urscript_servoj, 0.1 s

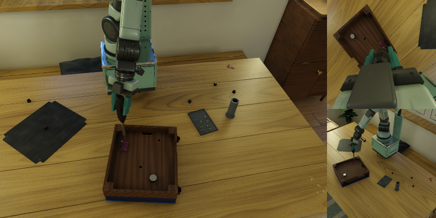R joints -39 18 -43 132 0 17 35, 406 -71 274, 30 -21 -93, -59 -80 -1, 38. Camera 1063 -76 973, -66 17 -73, 20 98 5
servoj([-0.6804, 0.3109, -0.7506, 2.2951, 0.0080, 0.2998, 0.6180])
rq_move(152)

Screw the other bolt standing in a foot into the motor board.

servoj([-0.7758, 0.2871, -0.7363, 2.2617, -0.0291, 0.3447, 0.6303])
rq_move(179)
